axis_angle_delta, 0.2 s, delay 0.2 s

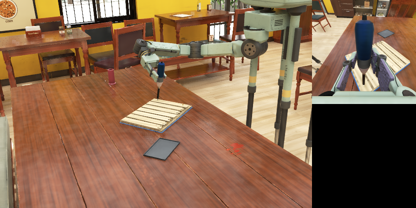R 747 -100 163, -6 89 -46, 100 7 1, 37. Base. Camera 1398 1373 690, -36 -85 -39, -91 41 -5

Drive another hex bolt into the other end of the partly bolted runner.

position: 0.2 -0.5 0.1; rotation: 1.00 0.04 0.00 2.7; gripper: 2.0
base: 0.0 0.0 0.0
